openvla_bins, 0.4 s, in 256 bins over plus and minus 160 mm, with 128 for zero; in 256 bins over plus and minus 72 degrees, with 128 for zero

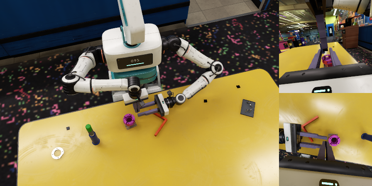R -14 96 1395, 5 54 84, -95 28 -12, 4. L -5 108 1419, -96 27 -12, -29 -79 54, 34. Base. Camera 1379, -5 -54 -84

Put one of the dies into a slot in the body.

125 129 128 128 128 128 0 132 126 127 128 128 128 69 128 128 128
